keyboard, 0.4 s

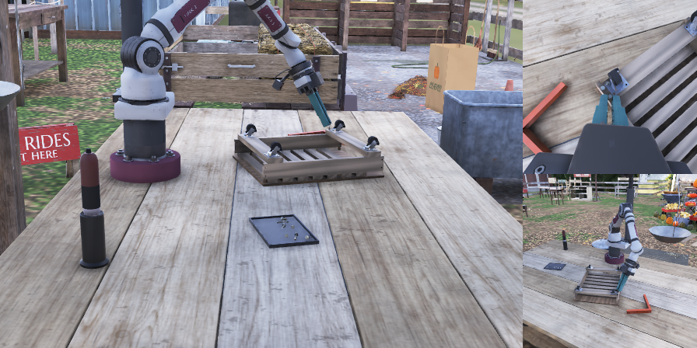R 187 389 1850, 46 87 -21, -41 0 -91, 6. Camera 475, 1 28 96, 100 -2 0

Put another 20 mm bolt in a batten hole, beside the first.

> a1 f5 x3
